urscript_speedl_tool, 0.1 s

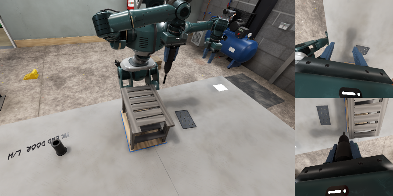R 144 324 636, 0 100 0, -91 0 -42, 37. L 440 413 854, 0 100 -1, 22 -1 -97, 58. Base. Camera 735, 7 69 72, 99 -10 0

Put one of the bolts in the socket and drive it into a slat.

speedl(in_tool([0.000, 0.000, 0.000, 0.00, 0.00, 0.00]), a=5) # right
rq_move(254) # right
speedl(in_tool([0.000, 0.000, 0.000, 0.00, 0.00, 0.00]), a=5) # left
rq_move(120) # left
set_base([0.000, 0.000, 0.00])
